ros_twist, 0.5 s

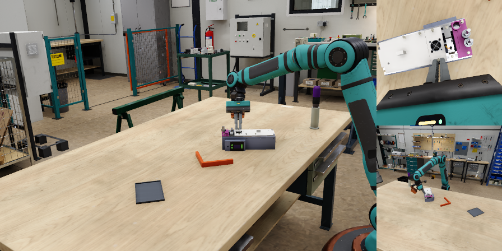R 718 -216 837, -17 43 -89, 93 36 0, 6. Base. Camera 190 1312 1361, 44 -85 -30, -89 -45 -5

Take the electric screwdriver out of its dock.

twist: {linear: {x: 0.000, y: -0.002, z: 0.016}, angular: {x: 0.00, y: 0.00, z: 0.00}}
gripper: {position: 0.021}
cmd_vel: {linear: {x: 0.000, y: 0.000}, angular: {z: 0.000}}
